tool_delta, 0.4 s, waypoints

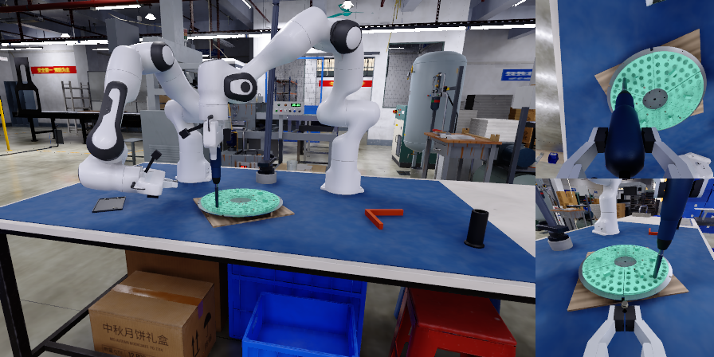R -318 277 1009, 95 17 26, 26 0 -96, 2. L -167 167 969, 0 100 0, -3 0 100, 36. Camera 380, 0 24 97, 100 -1 0

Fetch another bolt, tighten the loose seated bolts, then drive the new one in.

R500500500500500500498 L500500504500500500491
